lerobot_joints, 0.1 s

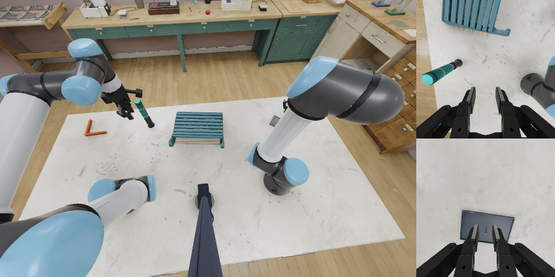R joints -41 6 124 130 90 -10, 482 -613 96, 1 -1 -100, -52 -86 0, 24. L joints -3 -25 112 87 90 93, 379 301 330, 0 0 -100, -100 -10 0, 36. Camera -94 -7 847, 49 -6 -87, -11 -99 0
{"right_j1.pos": -41.3, "right_j2.pos": 5.5, "right_j3.pos": 124.2, "right_j4.pos": 130.1, "right_j5.pos": 89.9, "right_j6.pos": -10.3, "right_grip.pos": 29, "left_j1.pos": -2.6, "left_j2.pos": -24.6, "left_j3.pos": 111.5, "left_j4.pos": 86.7, "left_j5.pos": 90.0, "left_j6.pos": 92.9, "left_grip.pos": 43}

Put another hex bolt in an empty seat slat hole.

{"right_j1.pos": -42.6, "right_j2.pos": 1.2, "right_j3.pos": 131.2, "right_j4.pos": 134.3, "right_j5.pos": 89.4, "right_j6.pos": -9.3, "right_grip.pos": 30, "left_j1.pos": -2.6, "left_j2.pos": -24.6, "left_j3.pos": 111.5, "left_j4.pos": 86.7, "left_j5.pos": 90.0, "left_j6.pos": 92.9, "left_grip.pos": 43}
